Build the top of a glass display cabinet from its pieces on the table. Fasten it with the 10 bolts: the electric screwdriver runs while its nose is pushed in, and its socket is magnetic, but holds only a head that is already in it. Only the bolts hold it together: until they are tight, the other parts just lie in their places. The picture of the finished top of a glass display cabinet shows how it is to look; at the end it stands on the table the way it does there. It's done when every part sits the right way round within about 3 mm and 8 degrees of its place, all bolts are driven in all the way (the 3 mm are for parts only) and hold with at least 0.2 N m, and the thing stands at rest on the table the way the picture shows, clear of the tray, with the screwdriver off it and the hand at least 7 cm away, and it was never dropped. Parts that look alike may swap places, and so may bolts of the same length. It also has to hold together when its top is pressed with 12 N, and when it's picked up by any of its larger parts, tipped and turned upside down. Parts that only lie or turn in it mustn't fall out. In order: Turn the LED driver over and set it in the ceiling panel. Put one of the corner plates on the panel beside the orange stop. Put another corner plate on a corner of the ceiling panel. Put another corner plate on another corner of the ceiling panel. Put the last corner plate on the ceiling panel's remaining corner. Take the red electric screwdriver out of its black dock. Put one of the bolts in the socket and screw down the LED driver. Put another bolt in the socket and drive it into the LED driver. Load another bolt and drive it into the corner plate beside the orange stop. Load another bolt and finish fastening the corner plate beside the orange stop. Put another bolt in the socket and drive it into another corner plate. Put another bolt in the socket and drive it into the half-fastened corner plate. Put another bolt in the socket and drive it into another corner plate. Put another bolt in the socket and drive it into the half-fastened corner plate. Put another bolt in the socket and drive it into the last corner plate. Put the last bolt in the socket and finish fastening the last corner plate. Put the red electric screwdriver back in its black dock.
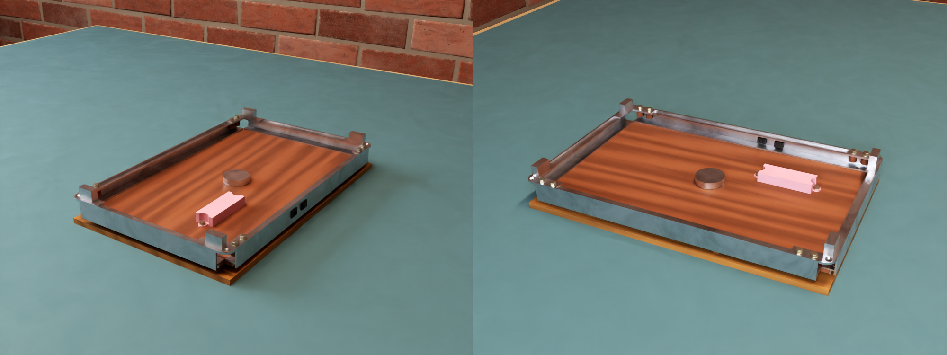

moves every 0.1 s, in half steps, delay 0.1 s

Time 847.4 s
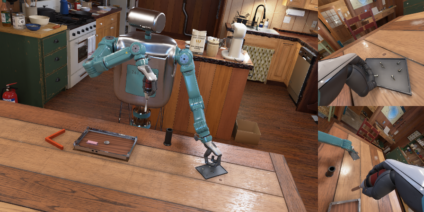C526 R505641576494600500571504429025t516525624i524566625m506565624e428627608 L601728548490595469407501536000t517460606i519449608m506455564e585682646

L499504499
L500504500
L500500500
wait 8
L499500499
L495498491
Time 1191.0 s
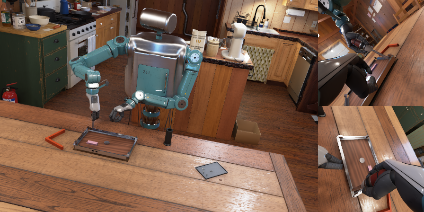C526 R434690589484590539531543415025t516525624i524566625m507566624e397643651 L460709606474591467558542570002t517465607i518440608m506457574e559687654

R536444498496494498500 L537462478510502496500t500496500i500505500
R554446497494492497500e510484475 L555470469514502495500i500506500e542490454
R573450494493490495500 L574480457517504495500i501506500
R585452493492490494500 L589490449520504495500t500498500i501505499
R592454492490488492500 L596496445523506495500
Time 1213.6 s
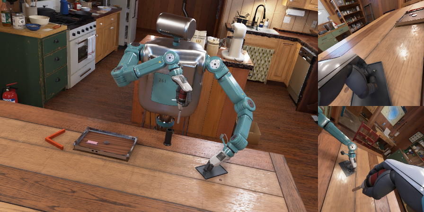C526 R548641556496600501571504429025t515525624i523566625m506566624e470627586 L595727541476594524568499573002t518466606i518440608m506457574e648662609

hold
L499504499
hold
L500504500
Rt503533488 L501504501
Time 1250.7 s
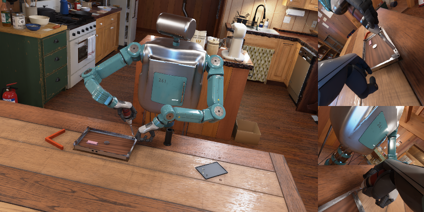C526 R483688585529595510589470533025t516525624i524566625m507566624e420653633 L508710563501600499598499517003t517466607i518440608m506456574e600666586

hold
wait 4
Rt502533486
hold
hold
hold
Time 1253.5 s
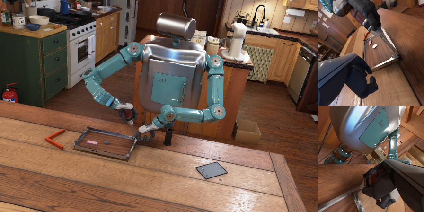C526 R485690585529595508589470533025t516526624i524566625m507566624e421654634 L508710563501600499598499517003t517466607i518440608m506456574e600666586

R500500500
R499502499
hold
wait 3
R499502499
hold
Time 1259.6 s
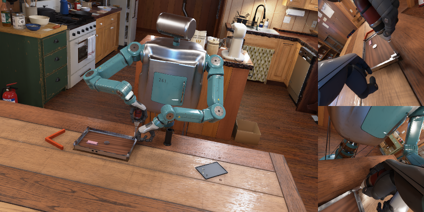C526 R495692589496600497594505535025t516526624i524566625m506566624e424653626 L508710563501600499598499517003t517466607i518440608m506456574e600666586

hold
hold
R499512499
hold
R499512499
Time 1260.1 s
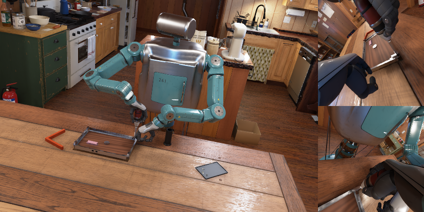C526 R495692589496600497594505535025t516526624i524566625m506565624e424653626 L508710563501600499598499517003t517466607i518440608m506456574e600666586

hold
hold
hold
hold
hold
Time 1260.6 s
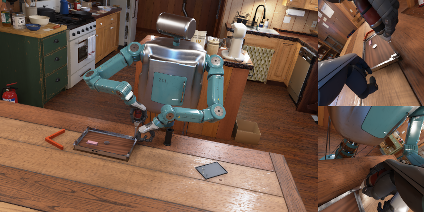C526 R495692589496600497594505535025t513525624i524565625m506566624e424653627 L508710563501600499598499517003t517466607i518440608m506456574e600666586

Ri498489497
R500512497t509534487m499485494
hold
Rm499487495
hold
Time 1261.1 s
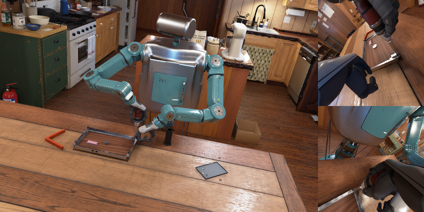C526 R495692589496600497594504535025t515525624i524565625m506566624e424653627 L508710563501600499598499517003t517466607i518440608m506456574e600666586

hold
hold
hold
hold
R499508499
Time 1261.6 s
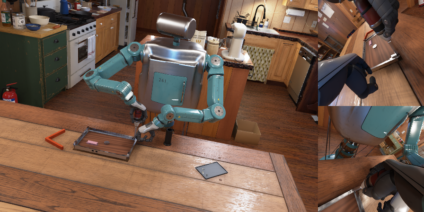C526 R495692589496600497594504535025t515525624i524565625m505565624e424653627 L508710563501600499598499517003t517466607i518440608m506456574e600666586

R500504500
R499500499500500497500i498488496
R496498498
R489500494502500490500
R481502491505500482500
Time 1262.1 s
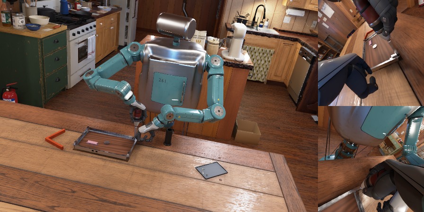C526 R495691589498600498594503535025t515525624i524566625m505566624e424653627 L508710563501600499598499517003t517466607i518440608m506456574e600666586

R474504489507502475500t504534487
R471506489508502474500
R471508489508500474500
R472508490507500475500
R475508490507500478500
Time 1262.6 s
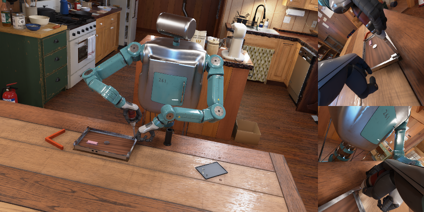C526 R488691586519598505592480534025t516525624i524566625m505565624e421653632 L508710563501600499598500517003t517466607i518440608m506456574e600666586

R476510492507500481500
R481510493505500485500
R485508495503500489500t503533487
R489504497502500493500i498487496
R493500498
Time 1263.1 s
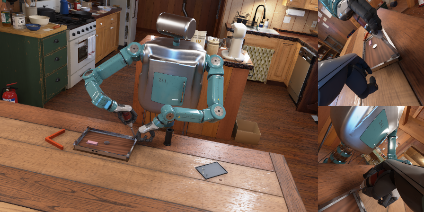C526 R484693585534594510588465533025t516526624i523566625m505566624e422655634 L508710563501600499598499517003t517466607i518440608m506456574e600666586

R496496498
R496492498
R499488499
R501484499t502533487
R501486499
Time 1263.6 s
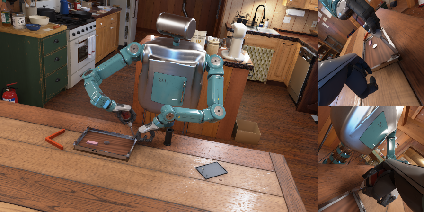C526 R483691585534594510588465533025t516526624i523566625m505566624e421654634 L508710563501600499598499517003t517466607i518440608m506456574e600666586

hold
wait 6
Rt501533487
hold
hold
hold
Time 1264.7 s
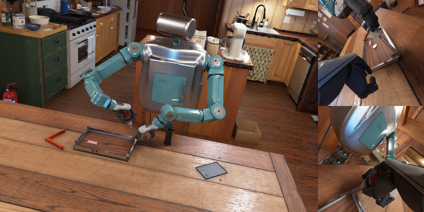C526 R483690585534594510588465533025t515526624i523566625m505566624e421654633 L508710563501600499598499517003t517466607i518440608m506456574e600666586

Rm501487494
hold
hold
hold
hold
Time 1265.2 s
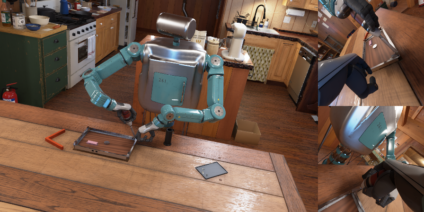C526 R483690584534594510588465533025t515526624i523566625m506566624e421654633 L508710563501600499598499517003t517466607i518440608m506456574e600666586

hold
hold
hold
hold
hold
hold
hold
hold
hold
hold
hold
hold
hold
hold
hold
hold
hold
hold
hold
hold
hold
hold
hold
hold
Rt503533487
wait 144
Rm499487495
hold
hold
Ri499487496
hold
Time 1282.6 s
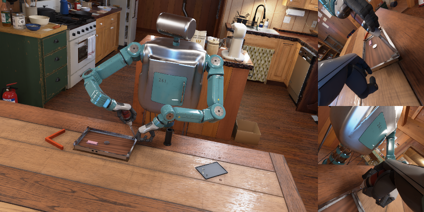C526 R483690584534594510588465533025t515526624i524566625m505566624e421654633 L508710563501600499598499517003t517466607i518440608m506456574e600666586

hold
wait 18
Ri497487496
hold
hold
hold
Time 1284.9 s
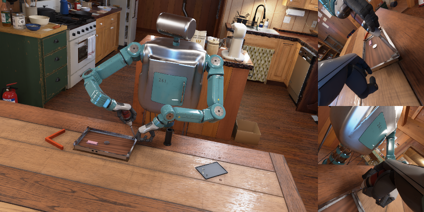C526 R483690584534594510588465533025t515526624i523566625m505566624e421654633 L508710563501600499598499517003t517466607i518440608m506456574e600666586

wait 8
R503492500 L501496499
R510470499500504503500 L509480498500496500500
R523448493501512504500 L522468494501492501500t500497500i500504500
R542440484501522507500 L543474485504486504500t500495500i500505500
R561442475502530511500i499486496e501482475 L561486478507478507500i500505500
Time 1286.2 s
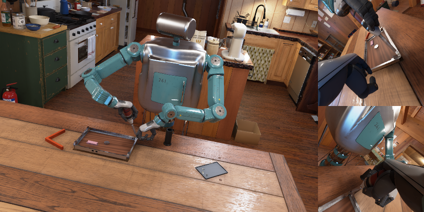C526 R487683583532594509590467527025t515526624i523566625m505566624e421652632 L511706562500600499598500521001t518465607i518442608m506456574e605666586

R580448466502536514500 L578498473508472506500i501506500
R590452459502542517500 L588502469510466508500i501505499
R594452458502546517500 L594502467510464508500
R594450461502546514500 L597500464508462509500t500496499
R593448462502544514500 L595500462508462509500t500500499
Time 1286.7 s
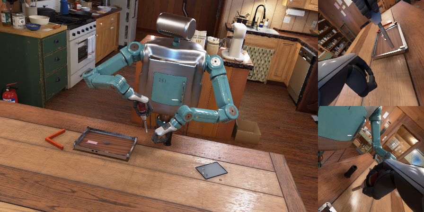C526 R505672574521598502598479496025t515526624i524566625m505566624e425649622 L530705556493600506589504545000t518461607i519448608m506456574e621666591

R593444462502544514500 L595500462510462508500t500498498i500503498m500500499
R588442461502544514500t502533488 L597502467511462509500t501497498i501504498m500500497
R586440460502544514500 L599506470510462508500
R583438463502542514500 L598514471510462508500m500500497
R579440469501538513500t502533487 L596520472508464509500m500500497
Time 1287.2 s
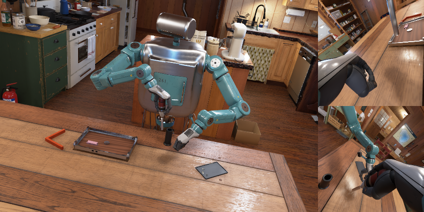C526 R529658564507600499590493458025t515526624i524566625m505566624e442641600 L555706547482598510568505574000t518460606i520449607m506456571e640663601

R569444472502534511500 L596526475507466507500i500503498m500500497e551478535
R559448476502530509500 L590530478507468505500m500500497
R549454480501526507500 L585538480507470505500m500500497
R538464485500520506500 L577542481505474506500m500500497
R520480493500510503500 L569544486504478504500m500499498
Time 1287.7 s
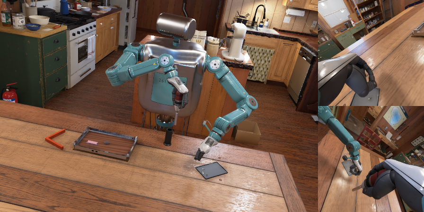C526 R547643556497600501573503431025t515526624i524566625m505566624e467625586 L581714540472595509539503592000t518460606i520449607m506456566e653658612

R506492497 L560540489503480503500
L550536493503484503500
L537526493501488501500
L520514495
L506504500
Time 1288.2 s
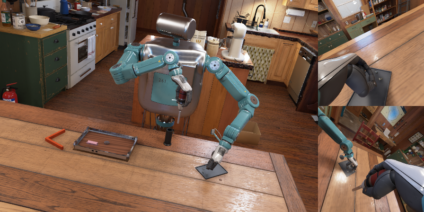C526 R548641556496600501571503430025t515526624i524566625m505566624e468624586 L594723537468594507526501597000t518460606i520449607m506455565e655658615

Ri497486495
hold
Rt503533487
hold
hold
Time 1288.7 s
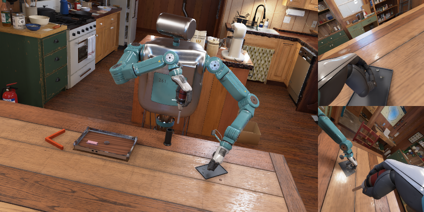C526 R548642556496600501571503430025t515526624i523566625m505566624e468624586 L595723537468594507525501597000t518460606i520449607m506455565e655658615

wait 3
Rm501486494
hold
hold
Ri498486496m500487495
hold
hold
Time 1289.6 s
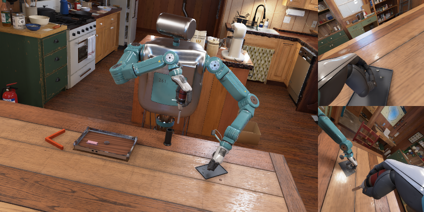C526 R548642556496600501571503430025t515526624i523566625m506566624e468624586 L594723537468594507526501597000t518460606i520449607m506455565e655658615

hold
hold
hold
hold
hold
hold
hold
hold
Rt504533487
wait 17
Rm499486494
hold
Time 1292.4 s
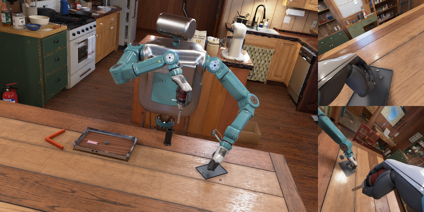C526 R548642556496600501571503430025t516526624i523566625m506566624e468624586 L594723537468594507526501597000t518460606i520449607m506455565e655658615

hold
hold
hold
Rt502533487
hold
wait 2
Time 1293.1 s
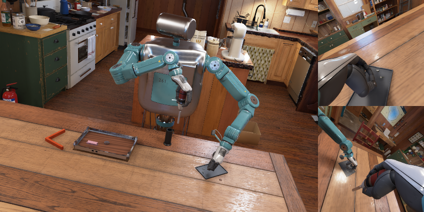C526 R548642556496600501571503430025t515526624i523566625m506566624e468624586 L594723537468594507526501597000t518460606i520449607m506455565e655658615

hold
L497500500
L493502501
L490502504
L488502505500498500500
L488502505
L490504504
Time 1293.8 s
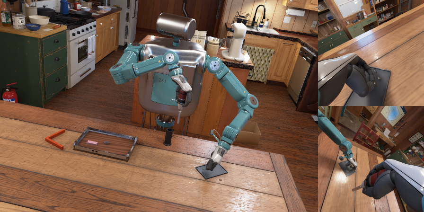C526 R548642556496600501571503430025t515526624i523566625m506566624e468624586 L592723538468594507525501597000t518460606i520449607m506455565e654659616

L490504504
L488504505
L490504507501498501500
L491504505
L491502505
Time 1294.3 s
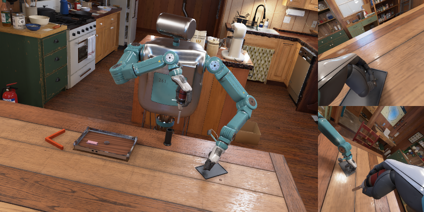C526 R548642556496600501571503430025t515526624i523566625m506566624e468624586 L589725539467594507524501597000t518460606i520449607m506455565e652661616

L488502505
L488504505
L490504504
L491504502
L493504501500498500500
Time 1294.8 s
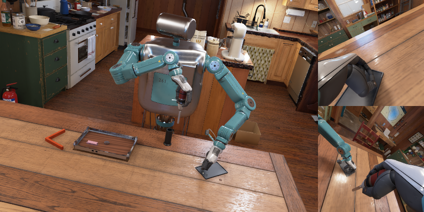C526 R548642556496600501571503430025t515526624i523566625m506566624e468624586 L587725540467594507524501597000t518460606i520449607m506455565e651663617

L494504503
L494504503
L494504503
L497504503
L499504501
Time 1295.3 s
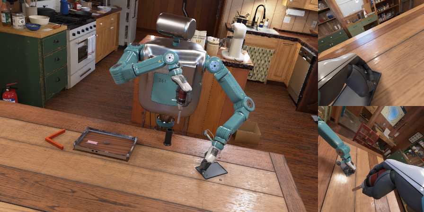C526 R548642556496600501571503430025t515526624i523566625m506566624e468624586 L585726541467594507523501597000t518460606i520449607m506455565e650664617

L499504501
hold
L500504500
L500504500
L500504500
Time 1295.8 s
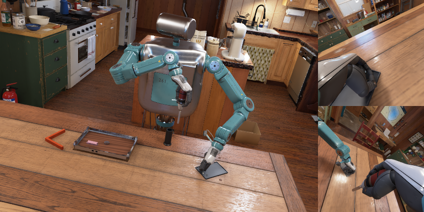C526 R548642556496600501571503430025t515526624i523566625m506566624e468624586 L585728541467594507523501597000t518460606i520449607m506455565e649665617

hold
L500502500
L499504501
L499504501
hold
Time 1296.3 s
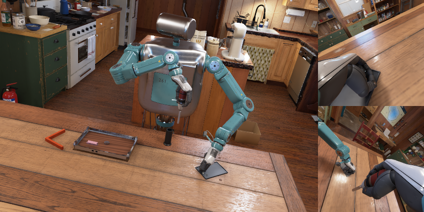C526 R548642556496600501571503430025t515526624i523566625m506566624e468624586 L585728541467594507523501597000t518460606i520449607m506455565e649665617

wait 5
Rt502532487
L504498499
L511496498
L516496497
L520498495
L520498495
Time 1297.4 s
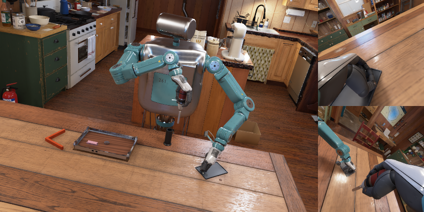C526 R548642556496600501571503430025t515526624i523566625m506566624e468624586 L587728540467594507523501597000t518460606i520449607m506455565e651663617

L520498495
L520500495
L522500494
L520500495
L519500497
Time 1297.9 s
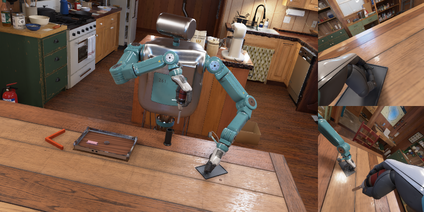C526 R548642556496600501571503430025t515526624i523566625m506566624e468624586 L593728539467594507523501597000t518460606i520449607m506455565e653661617

L511500498
L504498499
Rt501532487 L500492500
L500482500
L511480498
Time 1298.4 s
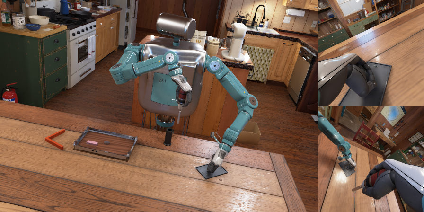C526 R548642556496600501571503430025t515526624i523566625m506566624e468624586 L595727539467594507523501597000t518460606i520449607m506455565e654659617

L524482494
L530488492501500499500
L530496492504502499500
Rt503532487 L520498495
L509496498
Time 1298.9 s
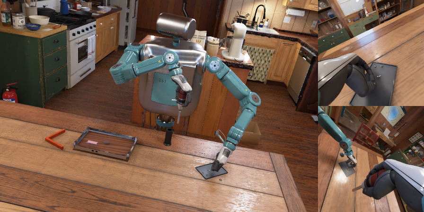C526 R548642556496600501571503430025t514526624i523566625m506566624e468624586 L601724537468594508523499597000t518460606i520449607m506455565e657655616

hold
L500498500
hold
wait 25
Rt504533487
hold
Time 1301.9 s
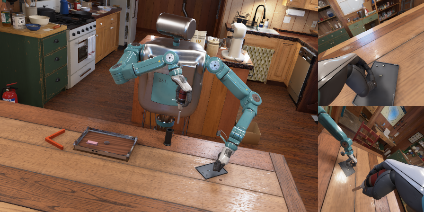C526 R548642556496600501571503430025t515526624i523566625m506566624e468624586 L602723537468594509524499597000t518460606i520449607m506455565e657655616

hold
hold
hold
hold
hold
Rt502532487
hold
hold
Ri498486495
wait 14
L499498501500496500500
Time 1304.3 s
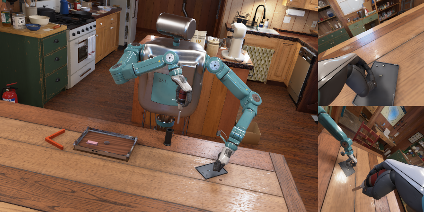C526 R548642556496600501571503430025t515526624i523566625m506566624e468624586 L602723537468594509524499597000t518460606i520449607m506455565e657655616

L498494504501478499500
L497490508501458499500
L496488514501442499500
L496488517500434500500
L498490515499428499500
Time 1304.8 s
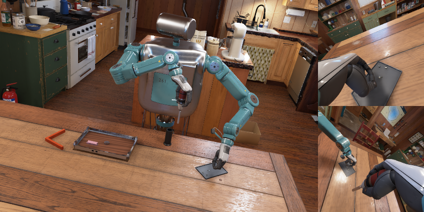C526 R548642556496600501571503430025t515526624i523566625m506566624e468624586 L601721539467594497485498599000t518460606i520449607m506455565e655662624

L496496517499428499500
L496504517497432497500
L493510517497438497500
L492514515499448499500e433546515
L491516514499460499500
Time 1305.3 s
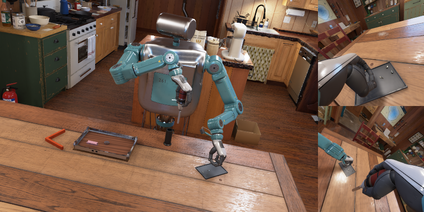C526 R548641556496600501571503430025t515526624i523566625m506566624e468624586 L600721542475594478433500574000t518460606i520449607m506455565e638678633

L494512508499476499500
hold
hold
hold
hold
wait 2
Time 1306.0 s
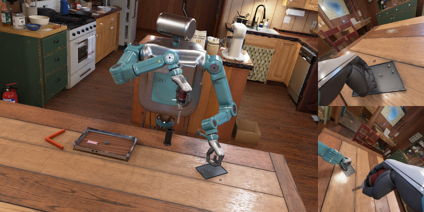C526 R548642556496600501571503430025t515526624i523566625m506566624e467624586 L599723543479594475426501567000t518460606i520449607m506455565e633681633

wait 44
Rt502532487
hold
L497502497
L493506495500498500500
L493508495500496500500
L493508495
L493508495500498500500
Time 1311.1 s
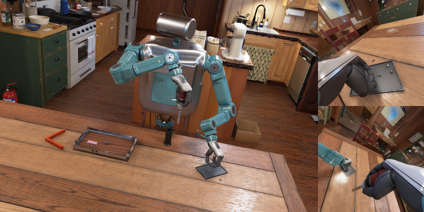C526 R548642556496600501571503430025t515526624i523566625m506566624e467624586 L598724542479594475425501566000t518460606i520449607m506455565e631682632

L494510497500498500500
L497510497500498500500
L499508499500498500500
L499508499
L500508500
